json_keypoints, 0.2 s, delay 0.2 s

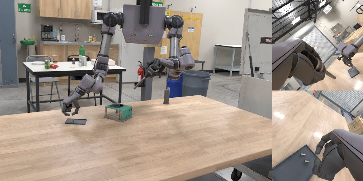R 453 -423 32, 8 4 -100, 33 -94 -1, 2, tips 15 34 109, 22 58 110, 5 44 74, -11 40 66, -27 38 59. L 480 15 308, 14 -69 -71, 3 72 -69, 25, tips 15 -28 124, 22 -68 125, 5 -68 125, -12 -43 56, -28 -40 51. Base. Camera 1977 -160 560, -97 7 -23, 6 100 6
{"right": {"points": [442.6, -428.2, 151.7, 449.0, -412.6, 32.3, 456.4, -433.4, 32.0], "thumb": [15.4, 33.9, 108.7], "index": [21.9, 58.4, 109.6], "middle": [5.0, 43.6, 74.5], "ring": [-11.3, 39.8, 65.7], "little": [-27.0, 37.6, 59.2]}, "left": {"points": [463.8, 97.7, 393.7, 480.9, 31.2, 292.8, 479.7, -1.2, 323.9], "thumb": [14.8, -28.2, 124.0], "index": [22.3, -67.9, 125.4], "middle": [5.0, -68.2, 125.2], "ring": [-11.8, -42.8, 55.6], "little": [-27.7, -39.8, 50.9]}, "base": [0.0, 0.0, 0.000]}

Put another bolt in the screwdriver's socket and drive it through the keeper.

{"right": {"points": [444.6, -424.9, 147.6, 451.0, -409.3, 28.3, 458.3, -430.1, 28.0], "thumb": [15.4, 34.0, 108.7], "index": [21.7, 58.5, 109.7], "middle": [5.0, 43.6, 74.1], "ring": [-11.4, 40.0, 65.2], "little": [-27.1, 37.6, 58.9]}, "left": {"points": [464.0, 98.1, 394.5, 480.9, 26.2, 298.8, 480.1, 4.8, 319.4], "thumb": [17.9, -57.2, 113.0], "index": [22.4, -53.2, 120.6], "middle": [4.0, -53.7, 119.1], "ring": [-11.6, -42.2, 56.1], "little": [-27.3, -39.1, 51.4]}}
